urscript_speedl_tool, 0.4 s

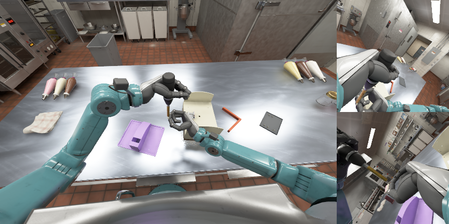R -5 396 262, -98 -17 -6, -6 -2 100, 0, tips 18 41 106, 19 53 107, 6 45 64. L 53 239 252, 94 24 -24, -25 4 -97, 0, tips 15 -43 123, 21 -48 125, 5 -41 122. Base. Head -5 53. Camera 606, 0 80 60, 100 0 0

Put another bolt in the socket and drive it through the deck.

speedl(in_tool([0.000, 0.000, 0.000, 0.00, 0.00, 0.00]), a=5) # right
rq_move(255) # right
set_thumb([0.000, 0.000, 0.000]) # right
set_index([0.000, 0.000, 0.000]) # right
set_middle([0.000, 0.000, 0.000]) # right
speedl(in_tool([-0.017, 0.001, 0.003, 0.00, 0.01, -0.01]), a=5) # left
rq_move(255) # left
set_thumb([0.000, 0.000, 0.000]) # left
set_index([0.000, 0.000, 0.000]) # left
set_middle([0.000, 0.000, 0.000]) # left
set_base([0.000, 0.000, 0.000])
set_head([0.00, 0.00])
